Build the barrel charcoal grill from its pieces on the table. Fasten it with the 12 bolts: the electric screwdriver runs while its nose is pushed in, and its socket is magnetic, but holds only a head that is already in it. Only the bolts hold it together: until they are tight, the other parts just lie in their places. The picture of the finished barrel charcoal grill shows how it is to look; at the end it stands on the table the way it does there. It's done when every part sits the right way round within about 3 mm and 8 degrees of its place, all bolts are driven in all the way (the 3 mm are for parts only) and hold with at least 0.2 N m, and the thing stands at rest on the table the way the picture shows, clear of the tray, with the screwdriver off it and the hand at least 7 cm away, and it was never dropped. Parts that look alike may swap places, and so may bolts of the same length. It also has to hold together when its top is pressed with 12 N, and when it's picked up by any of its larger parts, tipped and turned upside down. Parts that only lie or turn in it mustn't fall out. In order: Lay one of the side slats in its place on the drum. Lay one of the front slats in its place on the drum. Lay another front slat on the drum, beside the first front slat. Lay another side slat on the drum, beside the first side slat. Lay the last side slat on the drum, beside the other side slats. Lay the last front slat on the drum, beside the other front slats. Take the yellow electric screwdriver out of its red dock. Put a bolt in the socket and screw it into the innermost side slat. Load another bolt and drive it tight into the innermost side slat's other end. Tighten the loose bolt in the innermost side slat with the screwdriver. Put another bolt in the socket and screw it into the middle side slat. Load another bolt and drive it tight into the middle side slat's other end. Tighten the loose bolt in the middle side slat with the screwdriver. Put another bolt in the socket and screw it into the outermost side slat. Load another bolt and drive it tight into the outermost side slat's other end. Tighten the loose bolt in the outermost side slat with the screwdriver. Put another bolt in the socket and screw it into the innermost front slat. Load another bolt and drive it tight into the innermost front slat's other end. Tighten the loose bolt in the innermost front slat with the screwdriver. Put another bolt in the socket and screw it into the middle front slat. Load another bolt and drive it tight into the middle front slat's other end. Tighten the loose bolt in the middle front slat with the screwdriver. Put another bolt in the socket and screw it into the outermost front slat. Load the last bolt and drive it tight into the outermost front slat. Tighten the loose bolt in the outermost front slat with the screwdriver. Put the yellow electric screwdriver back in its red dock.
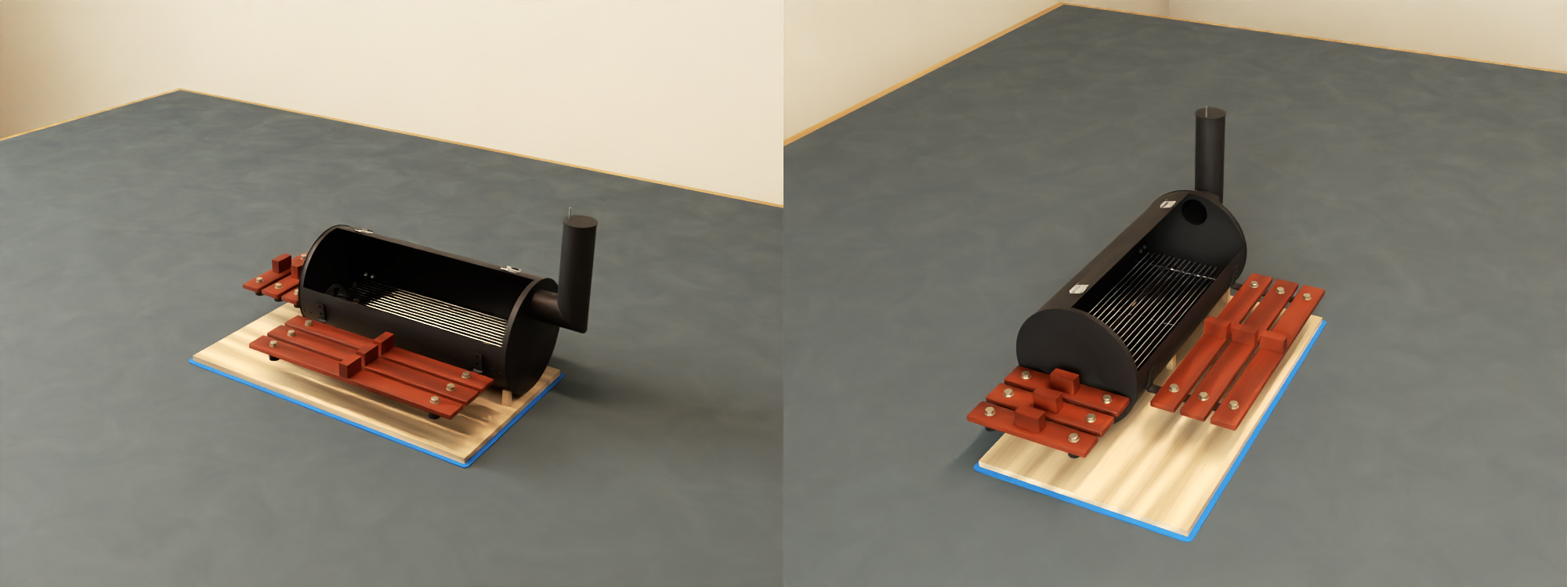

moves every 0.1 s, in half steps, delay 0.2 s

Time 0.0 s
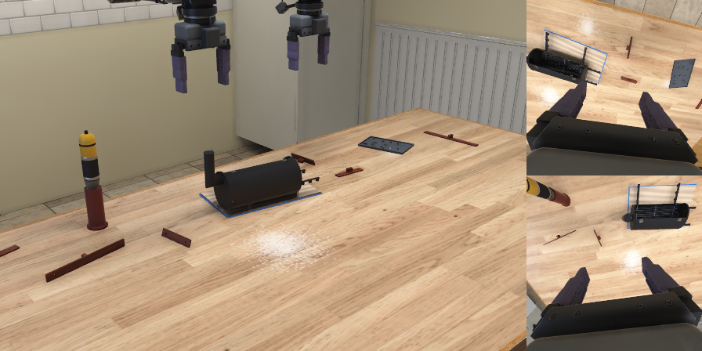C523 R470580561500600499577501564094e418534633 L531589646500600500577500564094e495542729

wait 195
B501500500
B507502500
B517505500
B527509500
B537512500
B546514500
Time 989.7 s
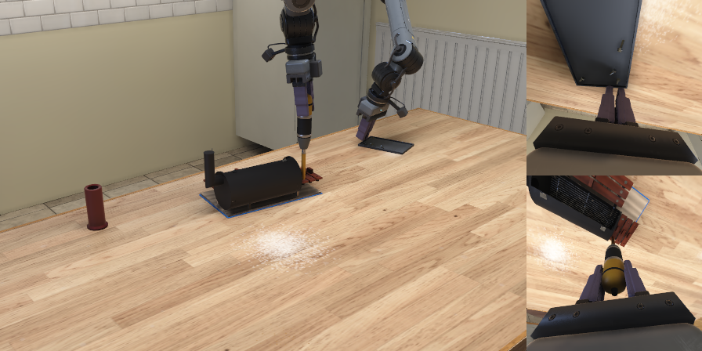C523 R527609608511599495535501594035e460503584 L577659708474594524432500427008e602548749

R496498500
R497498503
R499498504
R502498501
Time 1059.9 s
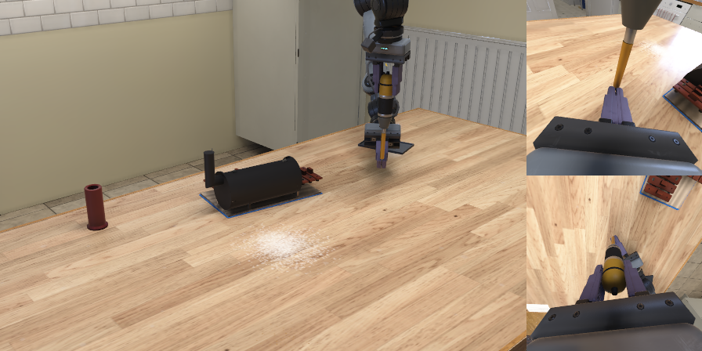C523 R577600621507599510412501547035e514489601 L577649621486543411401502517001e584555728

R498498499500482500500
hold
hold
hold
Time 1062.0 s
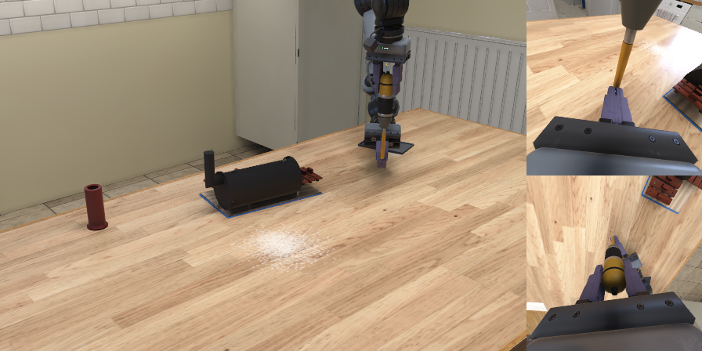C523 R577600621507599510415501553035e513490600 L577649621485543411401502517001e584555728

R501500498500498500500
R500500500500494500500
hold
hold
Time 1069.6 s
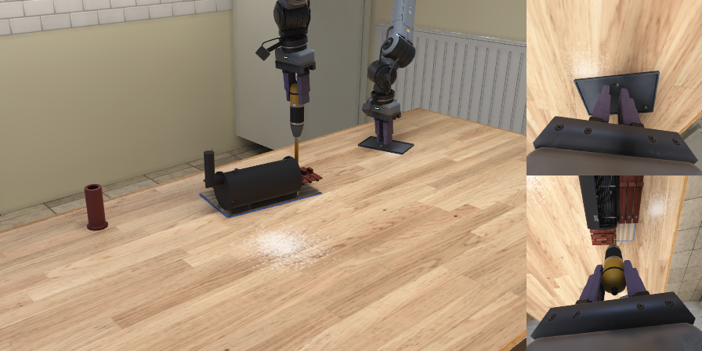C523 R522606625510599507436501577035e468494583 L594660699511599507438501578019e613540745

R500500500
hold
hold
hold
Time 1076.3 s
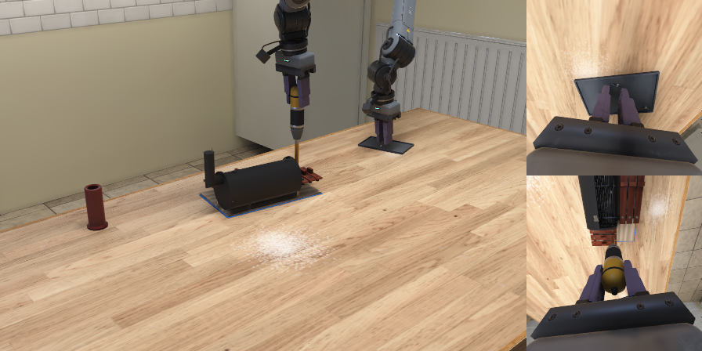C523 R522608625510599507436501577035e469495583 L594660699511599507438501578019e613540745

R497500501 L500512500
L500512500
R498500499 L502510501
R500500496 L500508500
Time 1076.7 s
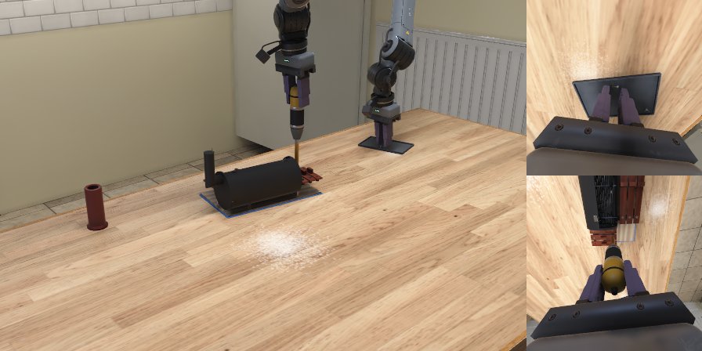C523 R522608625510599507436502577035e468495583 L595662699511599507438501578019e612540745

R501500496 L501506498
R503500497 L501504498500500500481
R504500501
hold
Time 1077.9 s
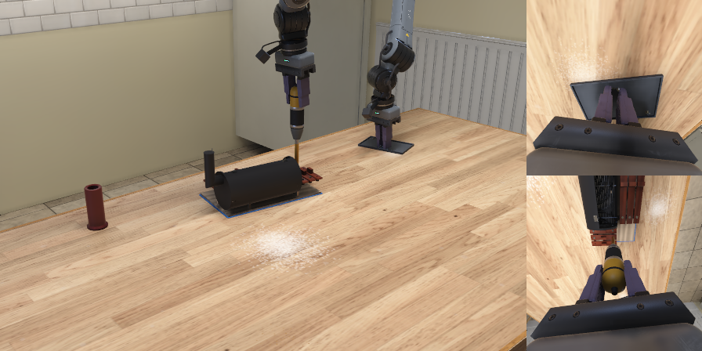C523 R522608625510599507436501577035e468495583 L594663699511599508438501578014e611541744

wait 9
L501500498
L503494499
L503490503
R500504500 L507488509
R500506500 L510492513
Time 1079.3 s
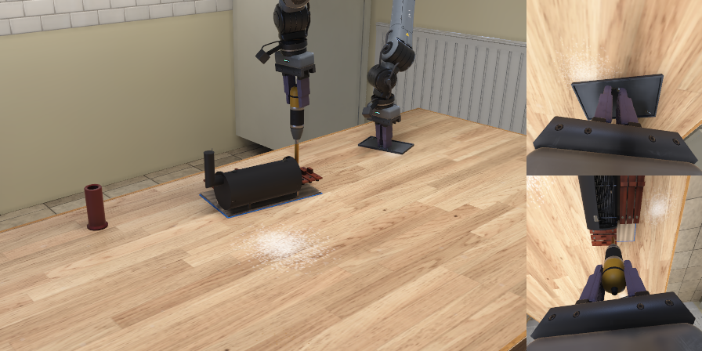C523 R522608625510599507436501577035e468495583 L595662699511599507438501578014e612540745

R500506500 L513502516
R500506500 L512508513
L507510509
L503508503
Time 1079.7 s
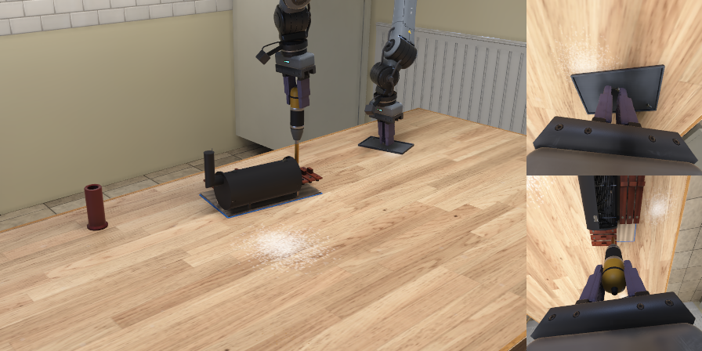C523 R522608625510599507436501577035e468496583 L597662702511599507438501578014e613539747

hold
L497502501500500500515
L499502502500500500506
hold
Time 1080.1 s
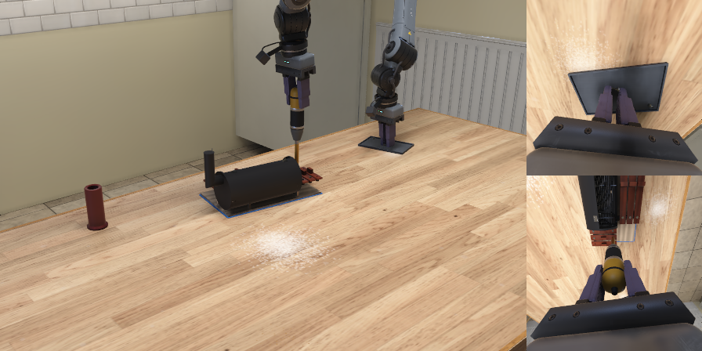C523 R522608625510599507436501577035e468496583 L598663702511599507438501578014e613539747

R500504500
L500500500
hold
hold
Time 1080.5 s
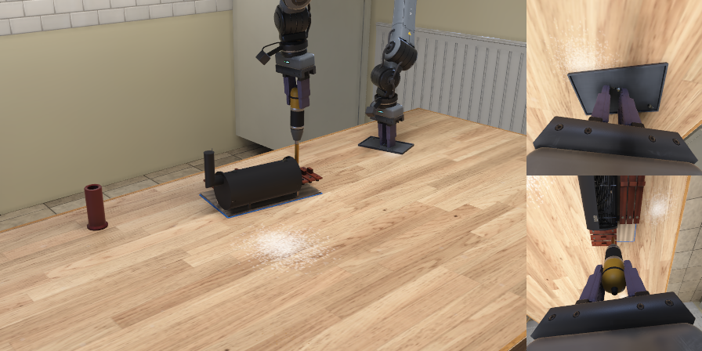C523 R522608625510599507436501577035e468496583 L598663702511599507438501578019e613539747

R500504500
hold
hold
hold
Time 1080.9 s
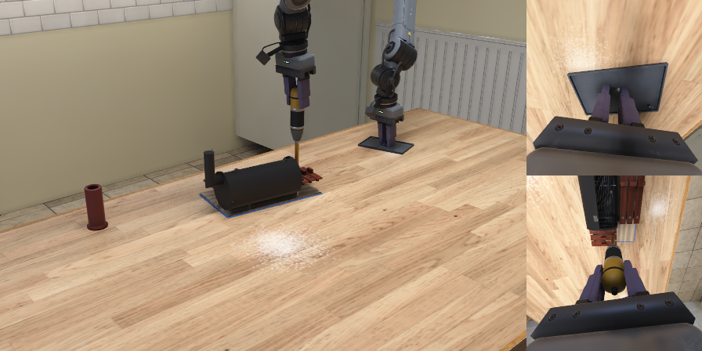C523 R522609625510599507436501577035e468496583 L598663702511599507438501578020e613539747

R500504500
hold
hold
R500504500
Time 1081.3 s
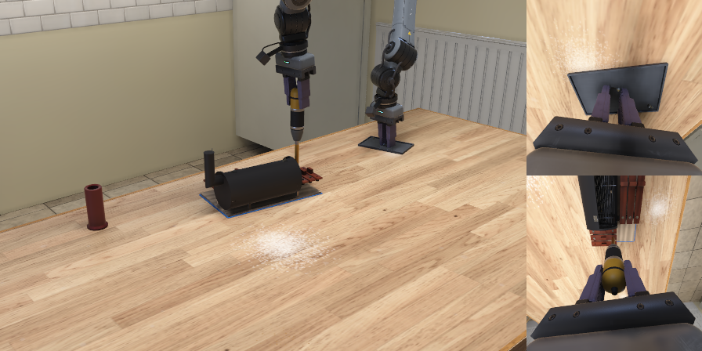C523 R522609625510599507436501577035e469496583 L598663702511599507438501578020e613539747

hold
hold
R500504500
R500506500
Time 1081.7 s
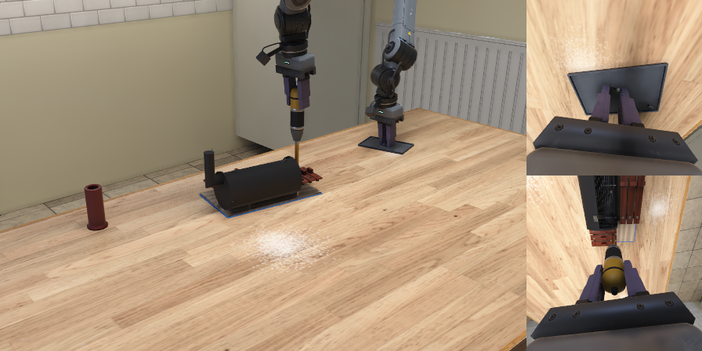C523 R522609625510599507436501577035e469496583 L598663702511599507438501578020e613539747

hold
hold
hold
hold
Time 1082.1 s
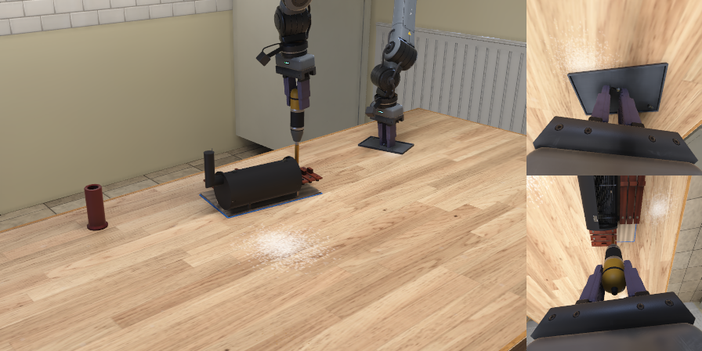C523 R522609625510599507436501577035e469496583 L598663702511599507438501578020e613539747

hold
hold
hold
R500504500
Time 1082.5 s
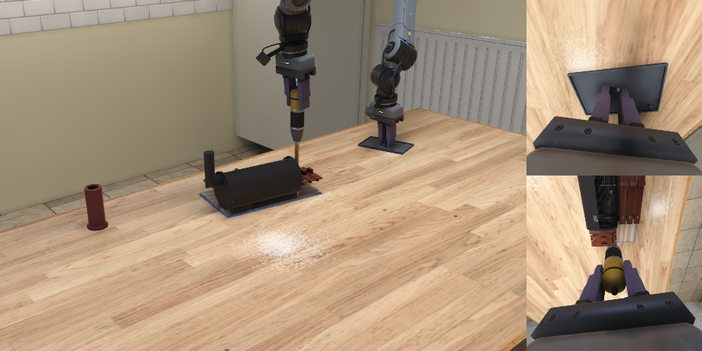C523 R522609625510599507436501577035e469496583 L598663702511599507438501578020e613539747

hold
hold
R500504500
hold
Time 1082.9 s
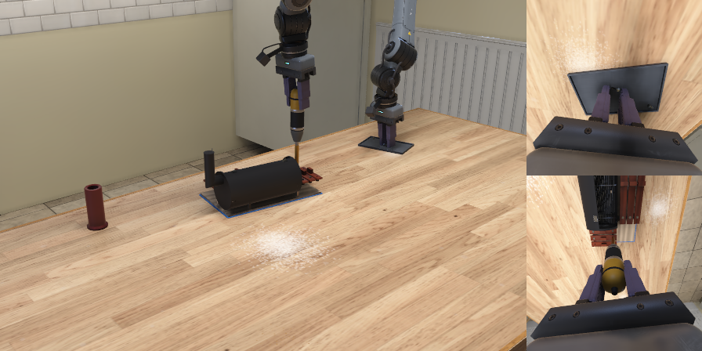C523 R522609625510599507436501577035e469496583 L598663702511599507438501578020e613539747

hold
R498504499
hold
R500506500
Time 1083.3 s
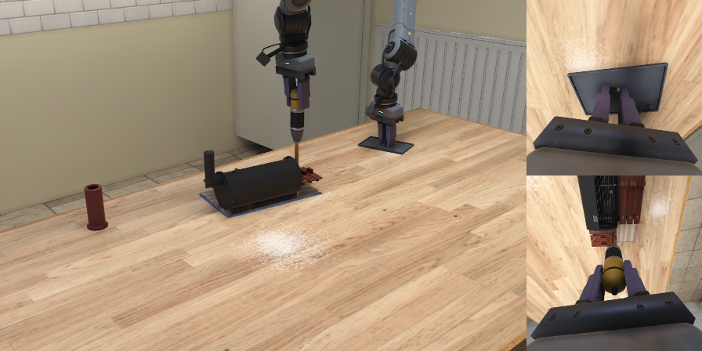C523 R522609625510599507436501577035e469496583 L598663702511599507438501578020e613539747

hold
hold
hold
hold
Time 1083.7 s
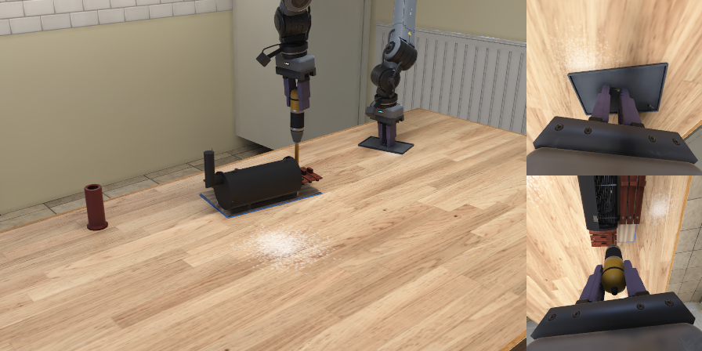C523 R522610625510599507436501577035e469497583 L598663702511599507438501578020e613539747

hold
hold
hold
hold
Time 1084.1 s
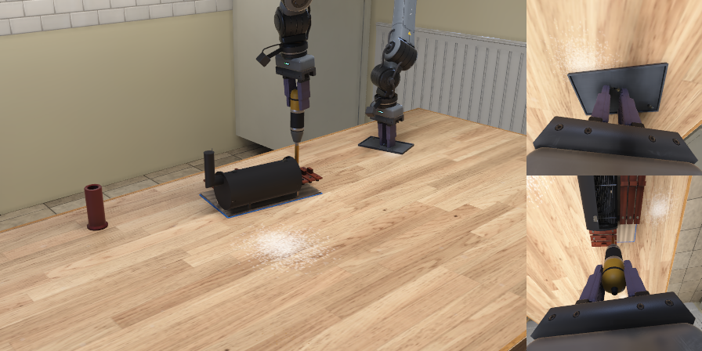C523 R522610625510599507436501577035e469497583 L598663702511599507438501578020e613539747

hold
hold
hold
hold
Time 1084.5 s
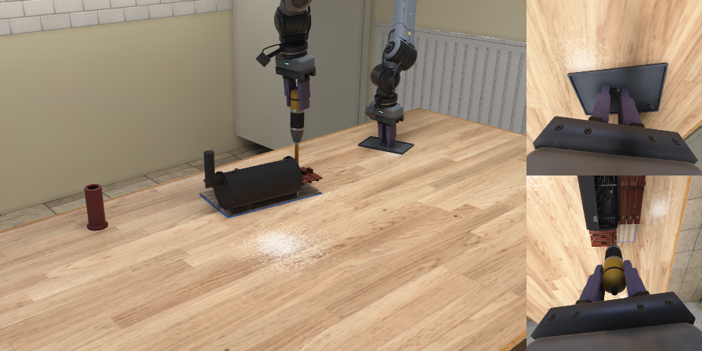C523 R522610625510599507436501577035e469497583 L598663702511599507438501578020e613539747

hold
hold
hold
hold
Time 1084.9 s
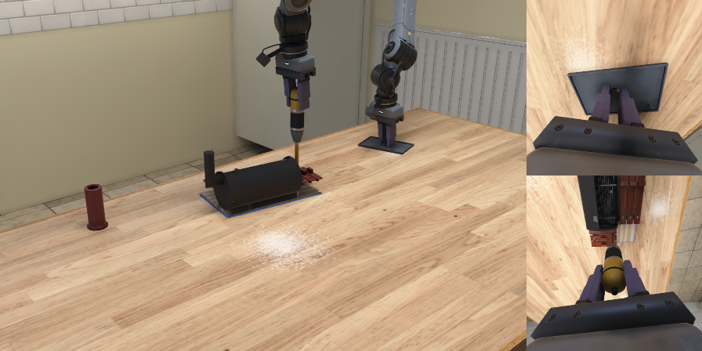C523 R522610625510599507436501577035e469497583 L598663702511599507438501578020e613539747

hold
hold
hold
hold
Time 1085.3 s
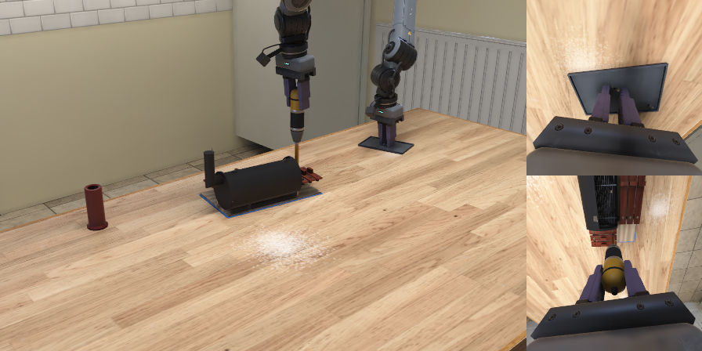C523 R522610625510599507436501577035e469497583 L598663702511599507438501578020e613539747

hold
R498502499
R498498499
R498496499
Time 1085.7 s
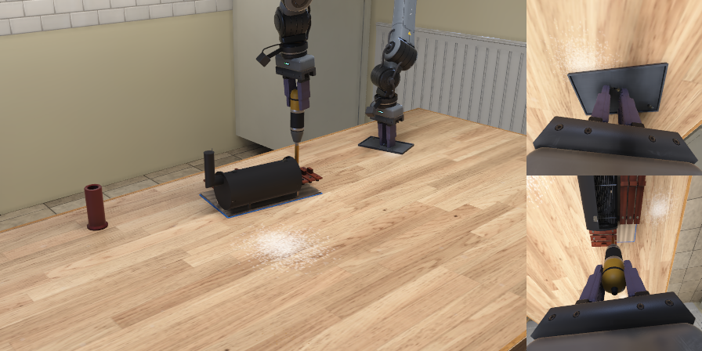C523 R522609625510599507436501577035e468496583 L598663702511599507438501578020e613539747

R500494500
R500492500
R501482498e505484498
R502462494
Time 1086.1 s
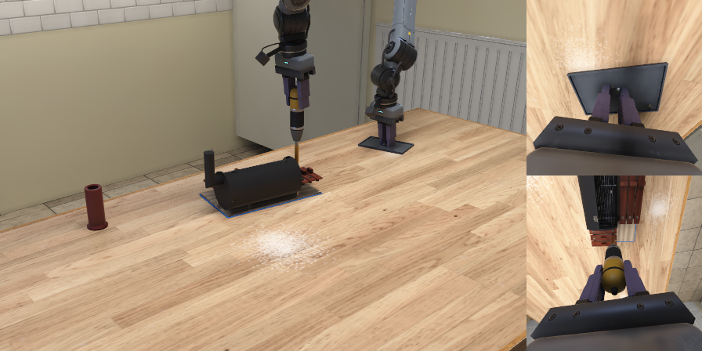C523 R522609625510599507436501577035e468496583 L598663702511599507438501578020e613539747

R508452484
R524454460
R536468441
R534502440
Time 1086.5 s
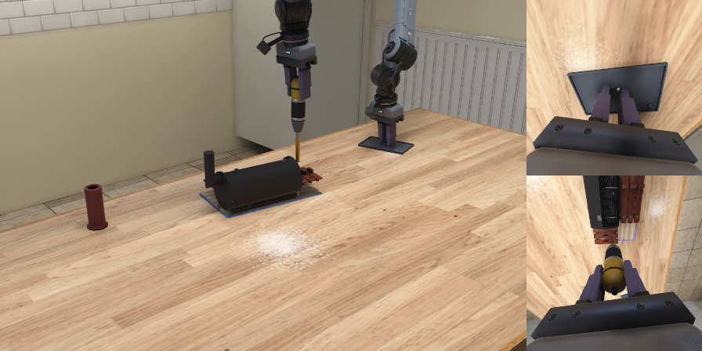C523 R524600621510599507436501577035e467490582 L597663702511599507438501578020e613539747

R526530456e520510504
R512536479
R505526493
R499516497
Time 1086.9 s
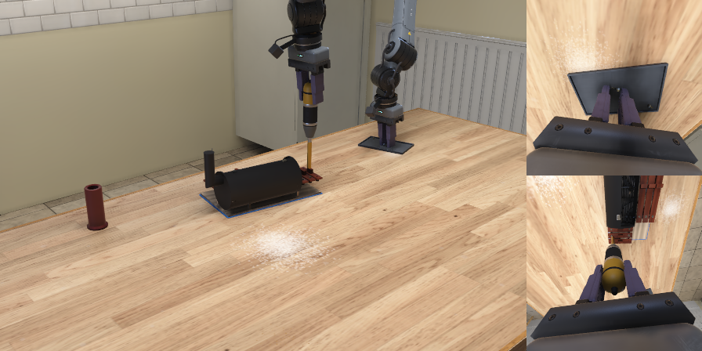C523 R530605611510599507436501577035e470491582 L598663702511599507438501578020e613540747

R500508500
R502504501
R500504500
R500502500
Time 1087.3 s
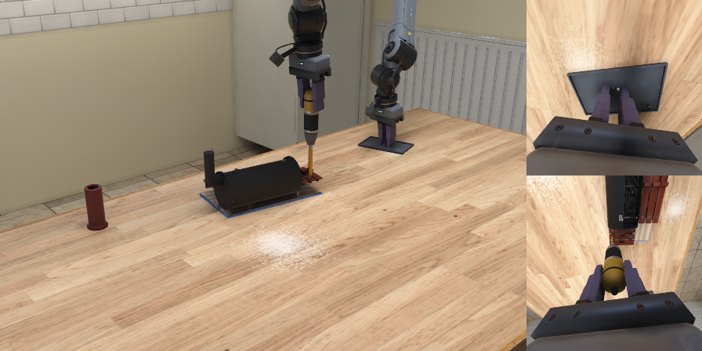C523 R530607611510599507436501577035e471492583 L598663702511599507438501578020e613540747

R500502500
hold
R500500500
R501500496
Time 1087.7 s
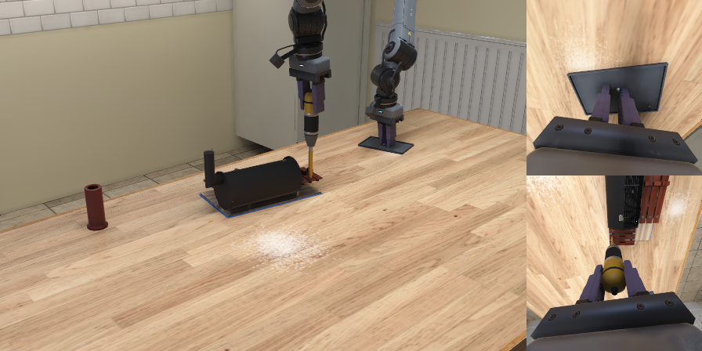C523 R530608611510599507436501577035e471493583 L598663702511599507438501578020e613540747

hold
R500498496
R494496498
R495496502
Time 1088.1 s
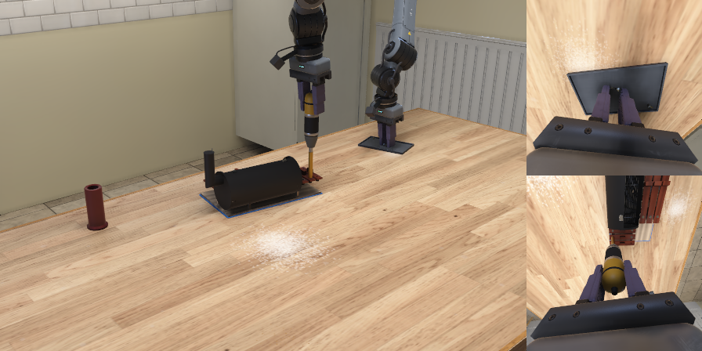C523 R530608611510599507436501577035e471493583 L598663702511599507438501578020e613540747

R496496505
R502496505
R506496502
R505498498
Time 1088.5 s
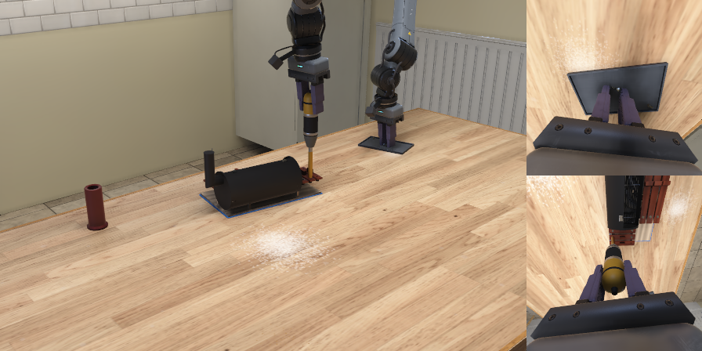C523 R530608612510599506436502577035e471493583 L598663702511599507438501578020e613540747

R504498495
R500496494
R498496495
R496496499
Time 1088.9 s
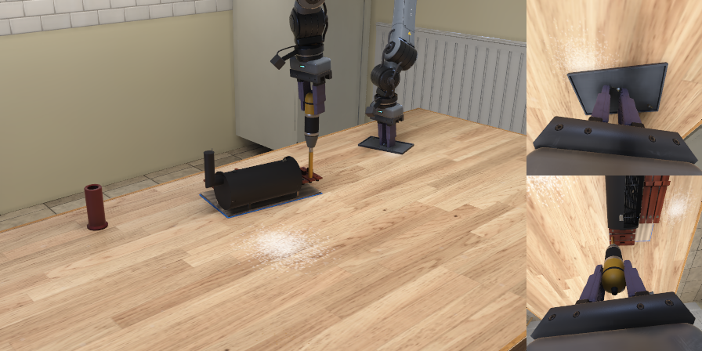C523 R530608611510599507436501577035e471493583 L598663702511599507438501578020e613540747

R496496500
R497496503
R500496504
R503496503
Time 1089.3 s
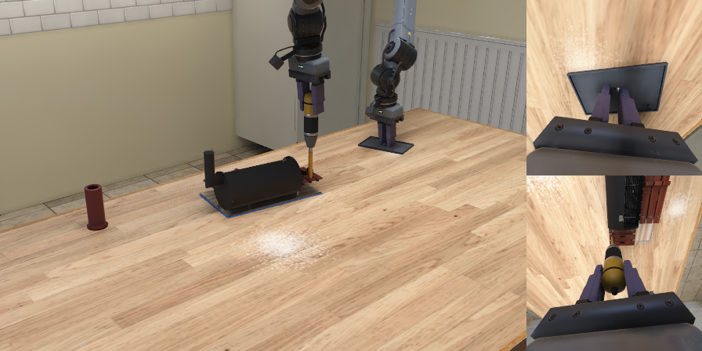C523 R530608611511599507436502577035e470494583 L598663702511599507438501578020e613540747

R504496500
R503496497
R501496496503498499500
R499496497501488498500
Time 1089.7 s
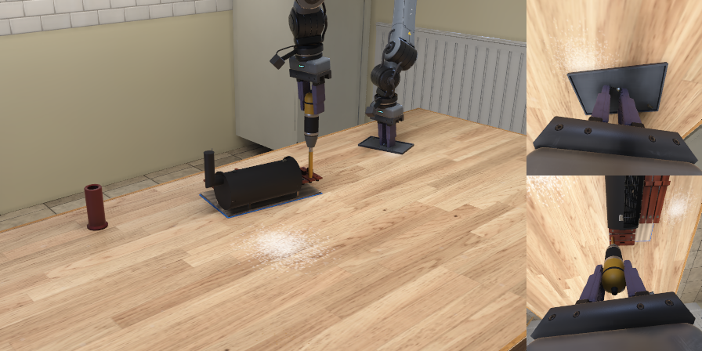C523 R530608611510599507436501577035e471494583 L598663702511599507438501578020e613540747

R497496501500478500500e509488499
R499496502500474500500
R500496500500474500500
R500496500500474500500e501502503
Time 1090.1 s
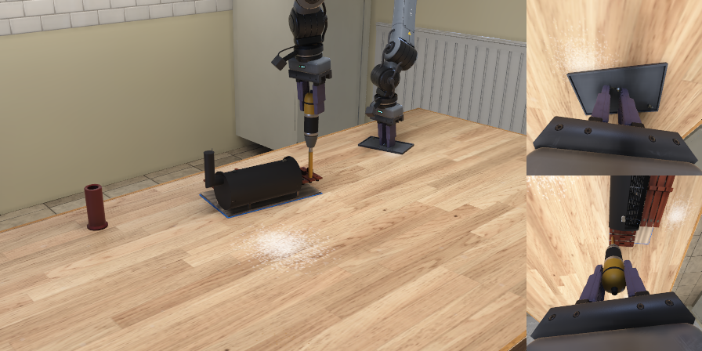C523 R530608611509599508426501567035e473492583 L598663702511599507438501578020e613540747

R500496500500474500500e495510502
R498496499500474500500
R498498499500474500500
R498496499500474500500
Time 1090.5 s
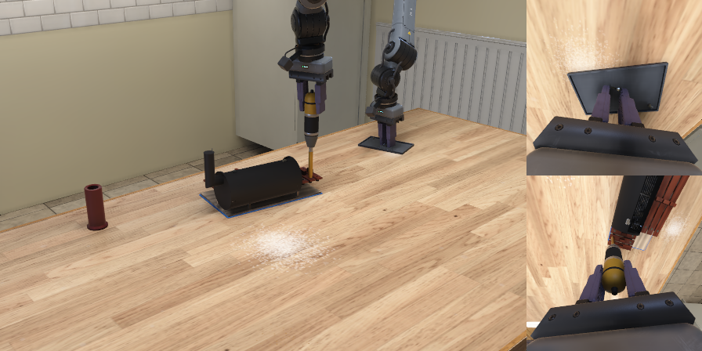C523 R530608611507599510413501549035e473493583 L598663702511599507438501578020e613539746

R500496500500474500500
R500496500500474500500
R500496500500474500500
R500496500500474500500e506500502
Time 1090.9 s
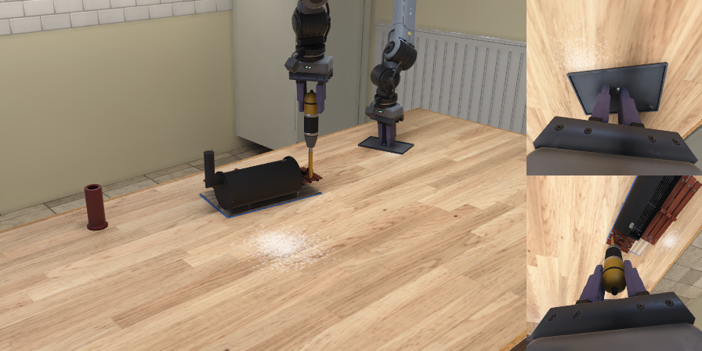C523 R530608611505599511405501532035e475492583 L598663702511599507438501578020e613539746

R499496497500474500500e499508502
R498496499502474501500
R498496499500474500500
R500498500500474500500
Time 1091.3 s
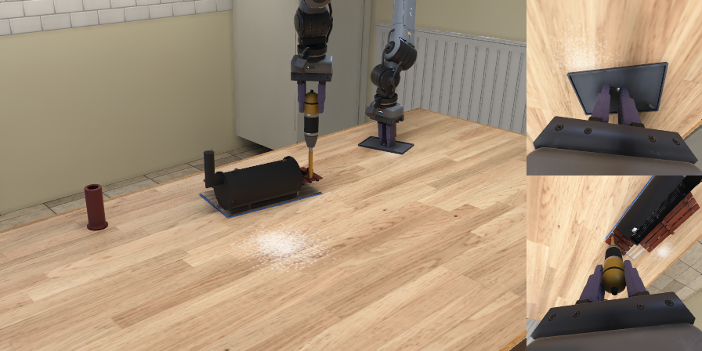C523 R530608611503599512401501513035e475493584 L597663702511599507438501578020e612539746

R500496500500474500500
R500496500500474500500
R500496500500474500500
R501496498500474500500e506502502
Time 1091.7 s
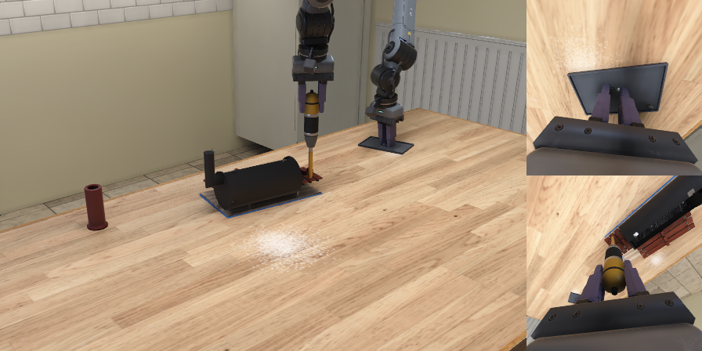C523 R530608611500599512400501492035e478491584 L598663702511599507438501578019e612539746

R499496497500474500500e499510502
R499496497500474500500
R499496497500474500500
R501496498500474500500
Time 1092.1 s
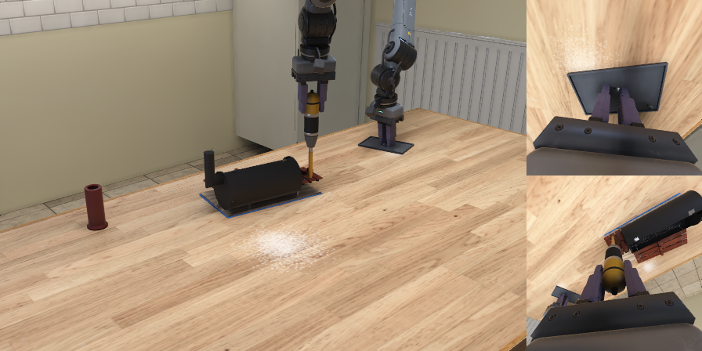C523 R530608610497599512405501470035e479492584 L598663702511599507438501578020e612539746

R500498500500476500500
R500498500500486500500
R500498500500496500500
hold
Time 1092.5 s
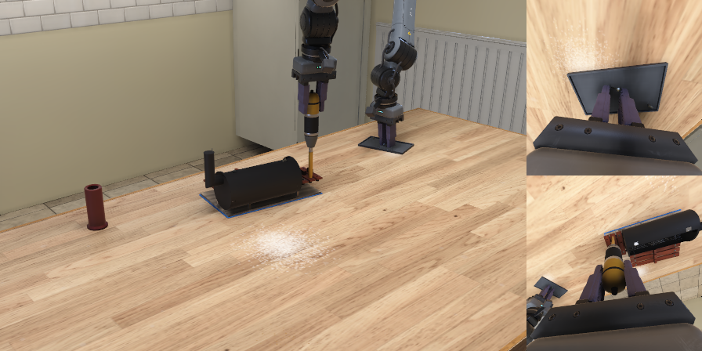C523 R530608610496599511410501457035e481491585 L598663702511599507438501578020e612539746

hold
hold
hold
hold
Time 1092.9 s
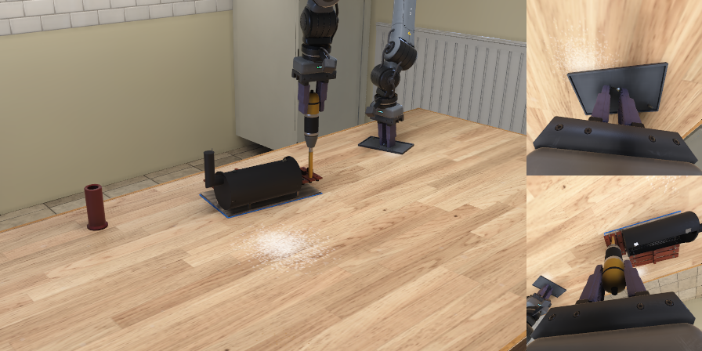C523 R530608610496599511410501457035e481491585 L598663702511599507438501578020e612539746

hold
hold
hold
hold
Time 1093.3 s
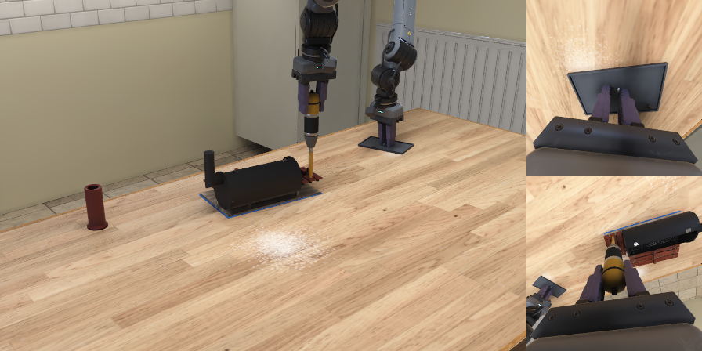C523 R530608610496599511410501457035e481491585 L598663702511599507438501578020e612539746

hold
hold
hold
hold
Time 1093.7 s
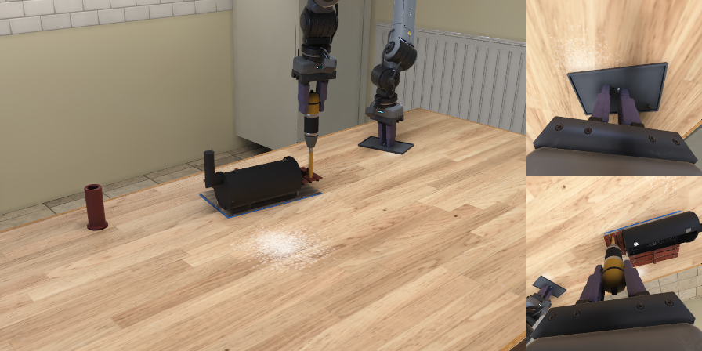C523 R530608610496599511410501457035e481491585 L598663702511599507438501578020e612539746

hold
hold
hold
hold
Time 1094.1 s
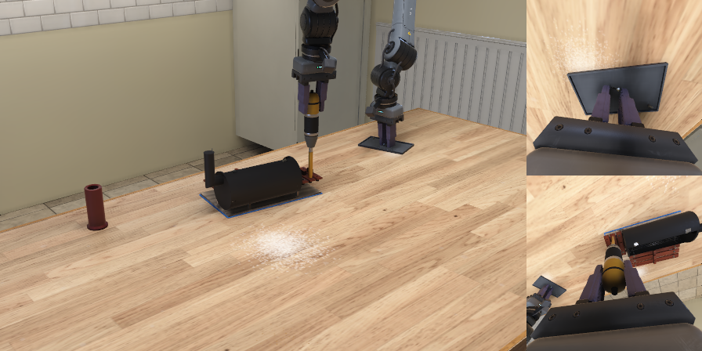C523 R530608610496599511410501457035e481491585 L598663702511599507438501578020e612539746

hold
hold
hold
R500500500 L500494500500498500500
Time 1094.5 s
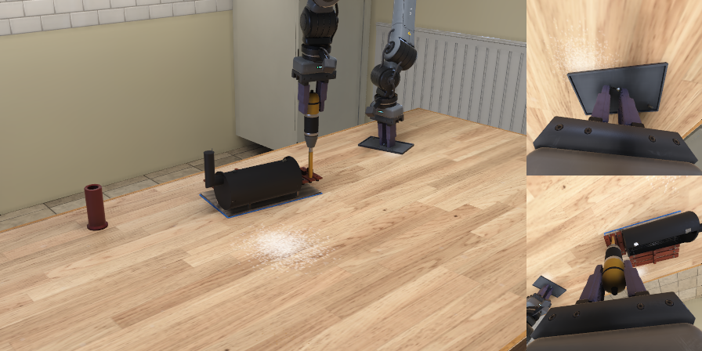C523 R530608610496599511410501457035e481491585 L598663702511599507438501578020e612539746

R500502500 L500472500500492500500
R500506500 L500454500498484499500
L503454499495468496500
R500506500 L500466500491454494503
